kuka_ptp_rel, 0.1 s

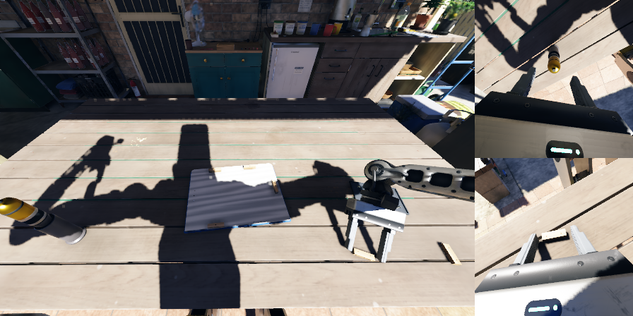R joints 74 66 -113 93 -62 93 -141, 230 -328 15, -75 26 -60, 33 94 0, 64. L joints 125 105 -99 120 -85 116 -27, 257 461 241, 0 0 -100, -69 -72 0, 68. Torso joints 366. Base. Head 1 47. Camera 119 2 479, 68 1 -73, 2 -100 0

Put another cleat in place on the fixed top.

R: PTP_REL {A1 -0.07, A2 -0.07, A3 0.00, A4 -0.09, A5 0.00, A6 -0.05, A7 -0.04}
R: GRIP(55.5)
